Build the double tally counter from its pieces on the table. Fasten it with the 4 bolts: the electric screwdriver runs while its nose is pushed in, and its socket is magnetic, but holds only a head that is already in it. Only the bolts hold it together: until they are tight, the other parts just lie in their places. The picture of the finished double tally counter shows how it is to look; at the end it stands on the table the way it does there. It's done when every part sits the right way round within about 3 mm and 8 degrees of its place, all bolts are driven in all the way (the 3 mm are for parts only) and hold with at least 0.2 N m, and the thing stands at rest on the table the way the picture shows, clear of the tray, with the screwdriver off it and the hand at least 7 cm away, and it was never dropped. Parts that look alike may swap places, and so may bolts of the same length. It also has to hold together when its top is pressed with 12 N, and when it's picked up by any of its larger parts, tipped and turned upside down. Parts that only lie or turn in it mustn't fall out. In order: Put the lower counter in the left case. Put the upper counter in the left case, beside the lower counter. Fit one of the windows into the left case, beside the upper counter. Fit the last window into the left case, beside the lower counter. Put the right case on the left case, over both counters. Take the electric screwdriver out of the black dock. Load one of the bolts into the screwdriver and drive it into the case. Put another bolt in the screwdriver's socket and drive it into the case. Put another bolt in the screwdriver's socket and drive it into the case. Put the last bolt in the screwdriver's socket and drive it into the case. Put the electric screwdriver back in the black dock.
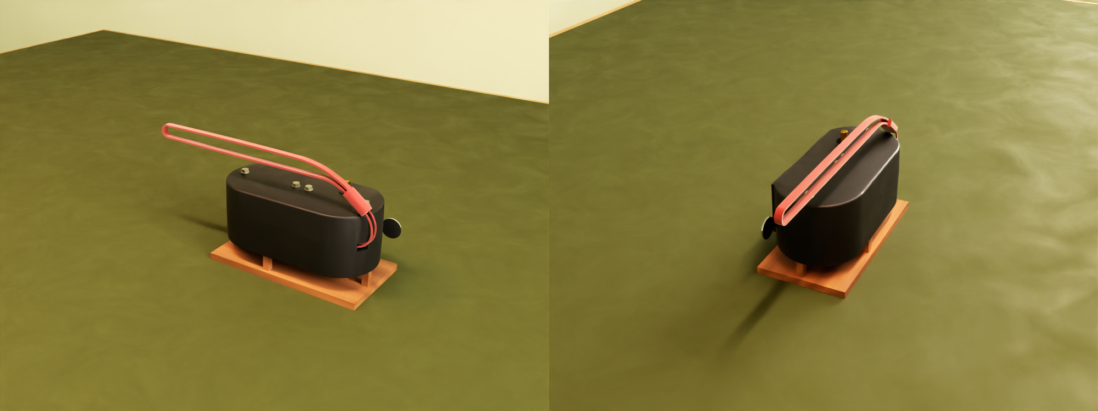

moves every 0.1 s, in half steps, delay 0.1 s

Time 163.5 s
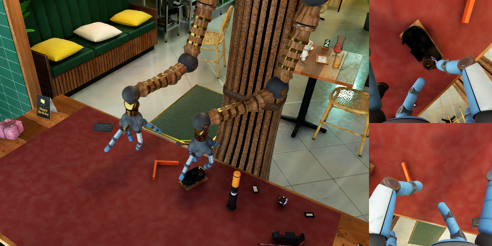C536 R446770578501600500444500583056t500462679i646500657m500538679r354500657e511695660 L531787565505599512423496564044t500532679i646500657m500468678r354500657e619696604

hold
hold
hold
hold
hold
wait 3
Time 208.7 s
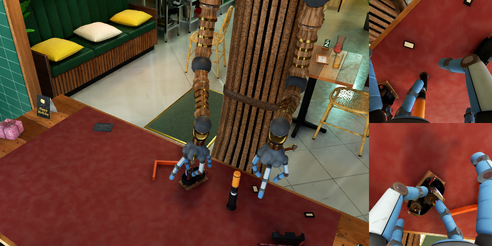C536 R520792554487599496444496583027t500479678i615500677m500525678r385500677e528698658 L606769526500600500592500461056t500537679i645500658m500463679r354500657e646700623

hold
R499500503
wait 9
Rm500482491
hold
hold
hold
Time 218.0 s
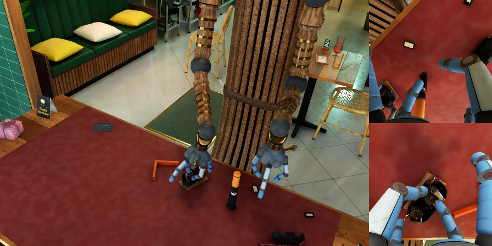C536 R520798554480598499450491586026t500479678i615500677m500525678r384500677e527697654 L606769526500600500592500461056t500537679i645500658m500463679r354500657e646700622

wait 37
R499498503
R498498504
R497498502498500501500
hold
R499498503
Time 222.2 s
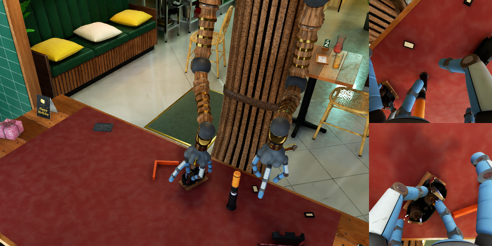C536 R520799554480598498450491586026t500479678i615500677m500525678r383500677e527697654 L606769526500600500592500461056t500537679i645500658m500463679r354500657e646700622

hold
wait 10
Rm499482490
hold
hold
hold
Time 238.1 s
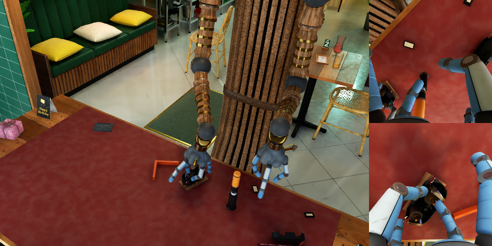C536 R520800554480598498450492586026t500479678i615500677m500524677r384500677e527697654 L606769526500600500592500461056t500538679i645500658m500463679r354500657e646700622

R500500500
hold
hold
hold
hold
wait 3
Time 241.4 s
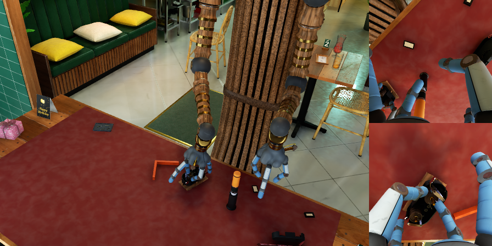C536 R520800554480598498450491586026t500479678i615500677m500525678r384500677e527697654 L606769526500600500592500461056t500538679i645500658m500463679r354500657e646700622

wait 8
R501500502498498501500
hold
R499502503
R499504503500498500500
R498506501
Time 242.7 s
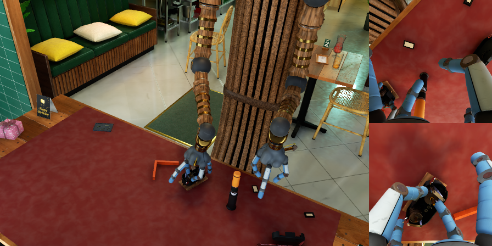C536 R520801554480598498449492586026t500479678i615500677m500525678r383499677e527697654 L606769526500600500592500461056t500538679i645500658m500463679r354500657e646700622

R497506502
R498504504498500501500
hold
R499500503
hold
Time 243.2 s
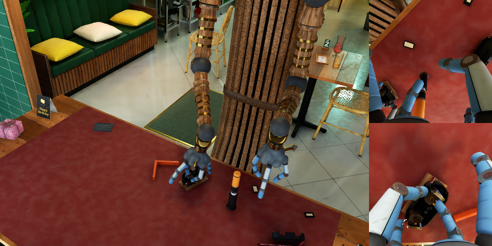C536 R520802554480598497449492586026t500479678i615500677m500525678r382499676e527697654 L606769526500600500592500461056t500537679i645500658m500463679r354500657e646700622

hold
hold
hold
Rm500482490
hold
hold
hold
hold
hold
hold
hold
hold
hold
hold
hold
hold
hold
Rm501483491
hold
hold
hold
Rm500483491
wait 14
Rt500506497m500490495r501500501
Rt500501500m500499500r501500500
Rt500499500m500501500r501500500
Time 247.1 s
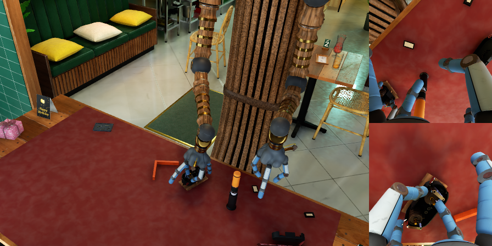C536 R520802554480598497449492586027t500478678i615500677m500525678r382499676e527697654 L606769526500600500592500461056t500537679i645500658m500463679r354500657e646700622

Rt500499500m500501500
Rt500498499m500502499
Rt500497499m500502499
Rt500492500i511500494m500506500r493500497
Rt500493501i517500491m500505501r482501490
Ri517500490m500503501r480501488
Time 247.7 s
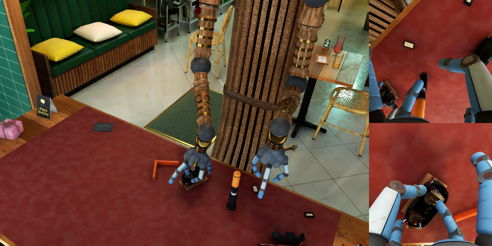C536 R519802554480598497449492585036t500473678i617500676m500529677r381499675e527697654 L606770526500600500592500461056t500538679i645500658m500463679r354500657e646700622

Ri516500490r483500488
R501496502i513500490r488500491
R501488502i511500492
R501474502r496500497
R499460503i504500497r499500499
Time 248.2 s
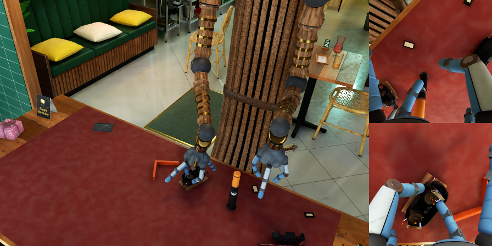C536 R519801554480598497449492585044t500469678i642500661m500532678r355500659e527697654 L606769526500600500592500461056t500538679i645500658m500463679r354500657e646700622

R499450503
R501442502r499500499
R500446500r498500498
R500460500
R498476501
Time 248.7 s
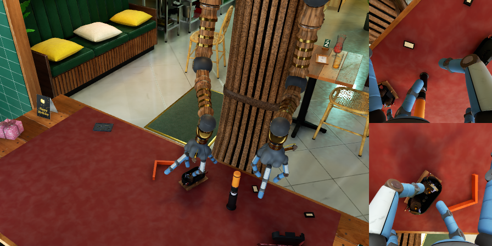C536 R520788554480598497449492585044t500469679i646500658m500532678r356500659e530698659 L606769526500600500592500461056t500538679i645500658m500463679r354500657e646700622

Rr497500497
hold
hold
hold
hold
hold
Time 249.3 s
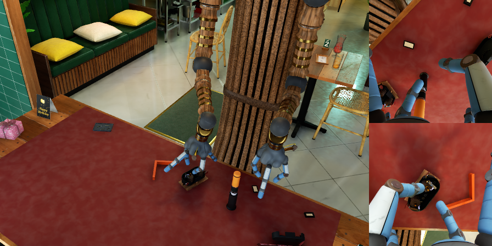C536 R519785554480598497449492585044t500469679i646500658m500532678r356500660e530698659 L606769526500600500592500461056t500538679i645500658m500463679r354500657e646700622

hold
hold
hold
hold
hold
hold
hold
hold
hold
hold
hold
hold
hold
hold
hold
hold
hold
hold
hold
hold
R501498502
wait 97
Lt500509503m500491503
Lt500531506m500469506
Lt500556504m500445504
Lt500554498m500440497
Lt500540494m500457494
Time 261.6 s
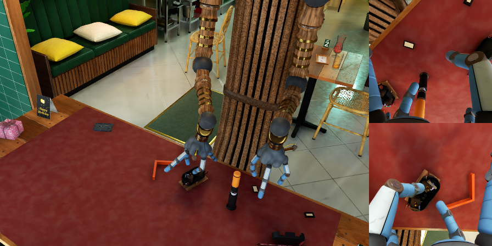C536 R520785554480598497449492585044t500469679i646500658m500532678r356500660e530698659 L606769526500600500592500461117t500570685i645500658m500433685r354500657e646700622

Lt500519495
Lt500508497
Lm500498499
hold
hold
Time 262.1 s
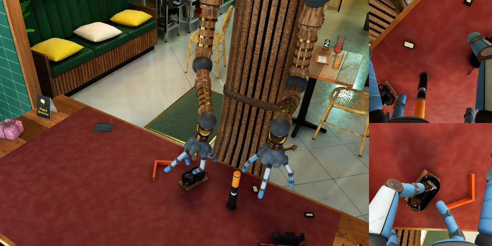C536 R520785554480598497449492585044t500469679i646500658m500532678r356500660e530698659 L606769526500600500592500461196t500609679i645500658m500391679r354500657e646700622

Lt500499500
L501500502500498500500t500491500m500506499
L505502501500494500500t500486500m500511499
L512504500500488500500m500511500
L515508498500484500500t500493500m500512500
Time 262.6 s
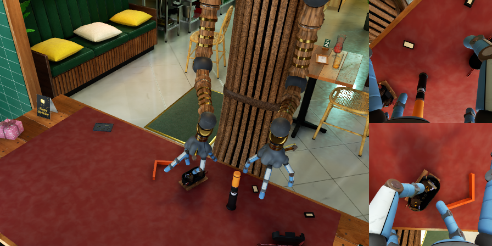C536 R520785554480598497449492585044t500469679i646500658m500532678r356500660e530698659 L606770526500600500593500464179t500598679i645500658m500400679r354500657e646700622

L517510497500482500500t500495500m500512500
L521510497500478500500t500495500m500512500
L527514495498472501500t500494500m500512500
L532520495498464501500t500493500m500512500
L536522495500460500500t500492500m500512500
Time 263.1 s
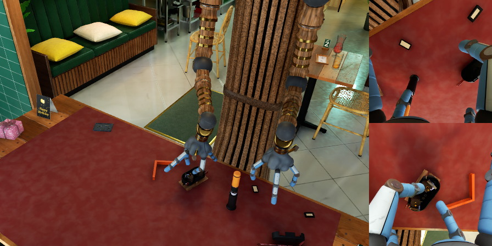C536 R520785554480598497449492585044t500469679i646500658m500532678r356500660e530698659 L613774525500600500599500486152t500589679i645500658m500417679r354500657e647700623

L538520494499460498500t500492500m500512500
L538518494499460498500t500492500m500512500
L538520494500460500500t500492500m500512500
L540520493500460500500t500492500m500512500
L540520493499460498500t500492500m500512500
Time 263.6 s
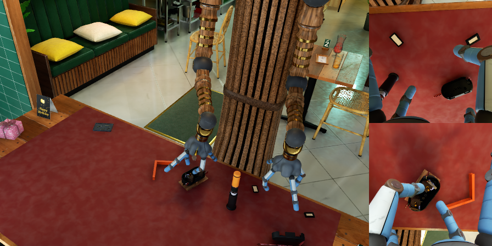C536 R520785554480598497449492585044t500469679i646500658m500532678r356500660e530698659 L623780522500600501597500525121t500576679i645500658m500436679r354500657e647700623

L541520490497458499500t500490500m500512500
L541522490498458501500t500488500m500512500
L541520490500460500500t500488500m500512497
L540520488499460498500t500488500m500512492
L541520487499458498500t500488500m500511489
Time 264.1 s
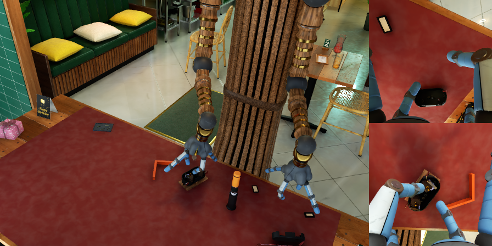C536 R520785554480598497449492585044t500469679i646500658m500532678r356500660e530698659 L635786519500600500579500561086t500559679i645500658m500454677r354500657e646700622

L543520491499458498500t500488499m500511488
L543518494499460498500t500488493m500510491
L542520496500460500500t500488489m500504495
L541520495498458501500t500490488m500503498
L540520493497458499500t500489491
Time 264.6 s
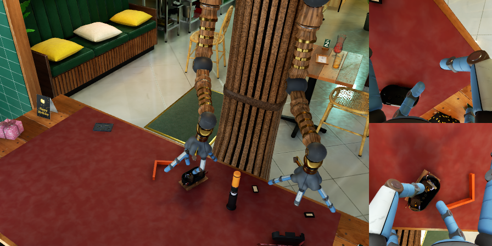C536 R520785554480598497449492585044t500469679i646500658m500532678r356500660e530698659 L647793516500600500548500588051t500539670i645500658m500469663r354500657e645700618

L538520494499460498500t500493498i498500502m500508496r502500502
L538520494499460498500t500492500i493500506m500517491r505500505
L540522493499460498500t500488495i492500506m500524485r508500506
L540522493500462500500t500487490i492500506m500519487r508500507
L530524496500470500500t500493491i492500506m500507496r508500506
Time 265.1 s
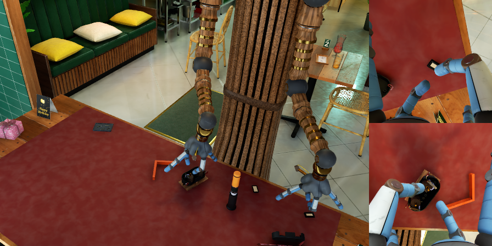C536 R520785554480598497449492585044t500469679i646500658m500532678r356500660e530698659 L658799514500600500511500599015t500523662i638500664m500488652r361500663e644700613

L521530500499480498500t500509503i508500493m500479513r493500494
L511528498499488498500t500512506i510500492m500477515r491500492
L506522499499492498500i510500492
L504518502
L501516502
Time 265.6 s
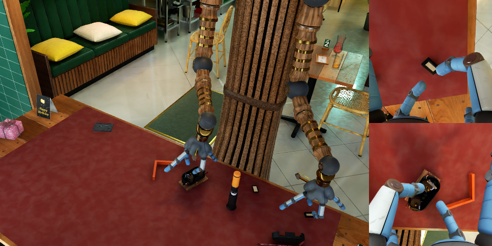C536 R520785554480598497449492585044t500469679i646500658m500532678r356500660e530698659 L662807512500600501495499600039t500529662i645500658m500472662r355500658e643699608

L500510500
hold
hold
hold
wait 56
L502502503
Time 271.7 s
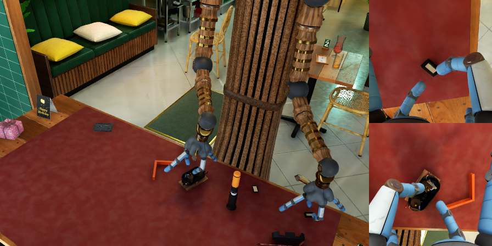C536 R520785554480598497449492585044t500469679i646500658m500532678r356500660e530698659 L662809512501600500495500600040t500530663i646500657m500470663r354500657e643699607

L510508506
L515516505498500501500
L517524506
L513524506
L506518506500500500500
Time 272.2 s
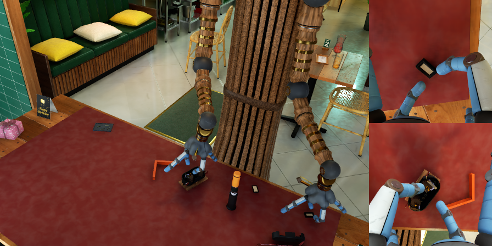C536 R520785554480598497449492585044t500469679i646500658m500532678r356500660e530698659 L666814513500600500495500600040t500530663i646500657m500470663r354500657e643699605

L501510502
L498506501
L499504503
hold
L501500502
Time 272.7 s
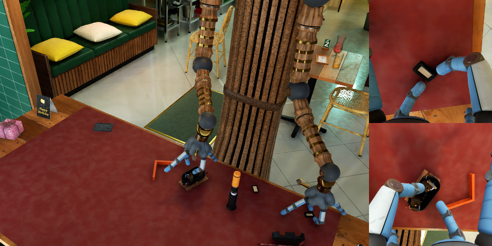C536 R520785554480598497449492585044t500469679i646500658m500532678r356500660e530698659 L666817513500600500495500600040t500530663i646500657m500470663r354500657e643699603

hold
L499500503
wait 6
L499500503t500500501m501500500
L499502503
L502502503
Lt500500501
hold
hold
hold
Lm500499501
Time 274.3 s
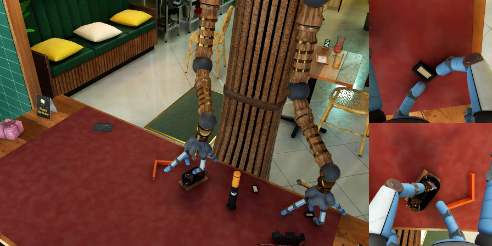C536 R520785554480598497449492585044t500469679i646500658m500532678r356500660e530698659 L666817513500600500495500600039t500529663i646500657m501470663r354500657e643699603

hold
Lt500497501m499503501
Lt500499499i499500501m499502499r500500501
Lt500497498i495500504m499506497r504500504
Lt500495497i493500506m500509495r508500506
Lt500495498i492500506r508500506
L498502501i492500506r508500506
Lt500499501i492500506m500500501r508500506
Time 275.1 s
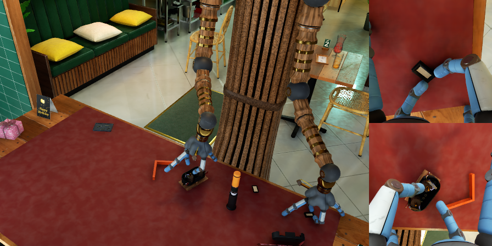C536 R520785554480598497449492585044t500469679i646500658m500532678r356500660e530698659 L666818513500600500495500600024t500523660i641500662m500480658r360500662e643699603

L499504503t500498500i492500506m500502500
Lt500497500m500503500
Lt500497499
Lt500497499m500504499
L499506503t500496499
hold
Lm500504498
Li492500506m500505498
hold
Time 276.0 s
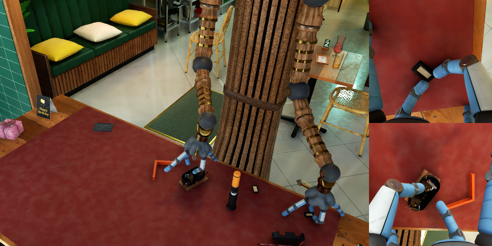C536 R520785554480598497449492585044t500469679i646500658m500532678r356500660e529698658 L666818513500600500495500600021t500521661i640500663m500481660r360500663e643699602

hold
Lt500496498
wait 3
L499504503
L499502503
L499500503r508500506
L499496503t500495498i492500506m500505497
L499486503m500506497r508500506
L498476504t500495497i492500506r508500505
L498462504i492500505r508500505
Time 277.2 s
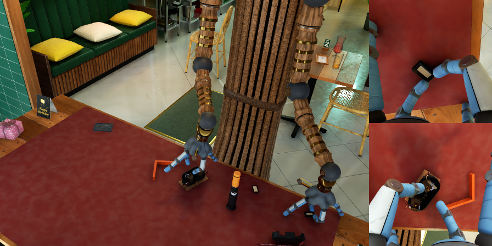C536 R520785554480598497449492585044t500469679i646500658m500532678r356500660e530698659 L666816513500600500495500600021t500521662i633500668m500481660r367500668e643699603

L499454503t500494496i492500505r508500505
L500462504i493500504r508500505
L499474503i493500504m499507496r509500505
hold
L500496500i496500502r505500502
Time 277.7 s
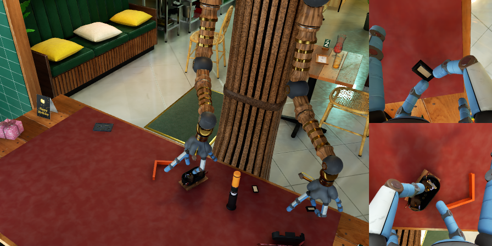C536 R520785554480598497449492585044t500469679i646500658m500532678r356500660e530698659 L666807514500600500495500600020t500521662i622500674m500481661r379500675e644700609

L498498501m500507496r503500501
Li498500501r503500501
Li498500501
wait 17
Lm499507496
hold
hold
hold
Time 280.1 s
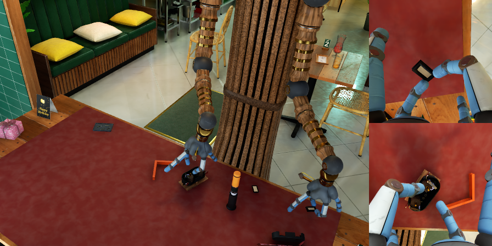C536 R520785554480598497449492585044t500469679i646500658m500532678r356500660e530698659 L666807513500600500495500600020t500521662i618500676m500481661r384500677e644699608

hold
hold
hold
hold
hold
hold
hold
hold
Lt500495497
hold
hold
Lt500494496
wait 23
Lm500507496
hold
hold
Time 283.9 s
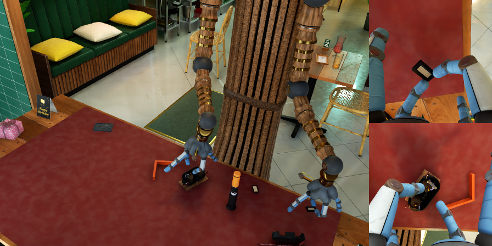C536 R520785554480598497449492585044t500469679i646500658m500532678r356500660e530698659 L666807513500600500495500600020t500520663i618500676m500481661r384500677e644699608

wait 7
Rm500501500r498500498 L501496502
Rt500503499i499500501m500495498 L501486502
Rt500508497i496500504m500488495r502500501 L496474505501500502500
Rt500513494i492500507m500481491r505500504 L479464519501504506500
Rt500511495i491500507r507500506 L464458537503506510500
Rt500493503i504500496m500510505r492500493 L448460554504510514500
